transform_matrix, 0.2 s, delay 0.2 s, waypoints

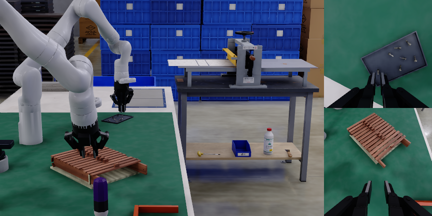R 389 -288 171, 0 50 -86, 100 0 0, 28. L 429 741 52, 0 0 -100, -84 -55 0, 10. Camera 585 -1731 669, 2 97 -24, 100 -2 0
right matrix: 0.000 1.000 0.000 0.389 0.864 0.001 0.503 -0.288 0.503 0.000 -0.864 0.171; gripper: 0.028
left matrix: 0.548 -0.836 0.002 0.429 -0.836 -0.548 0.000 0.741 0.001 -0.002 -1.000 0.052; gripper: 0.010

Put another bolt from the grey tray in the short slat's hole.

right matrix: 0.000 1.000 -0.003 0.388 0.867 0.001 0.499 -0.288 0.499 -0.002 -0.867 0.172
left matrix: 0.547 -0.837 0.002 0.430 -0.837 -0.547 0.003 0.737 -0.002 -0.003 -1.000 0.048
